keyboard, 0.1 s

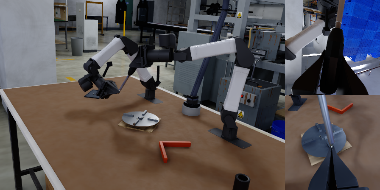R -98 398 1250, 65 38 -66, -65 -17 -74, 1. L -28 256 1215, -88 14 44, -45 -3 -89, 29. Camera 531, 2 31 95, 100 -6 0

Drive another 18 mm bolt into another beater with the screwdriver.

R> x1 L> x11
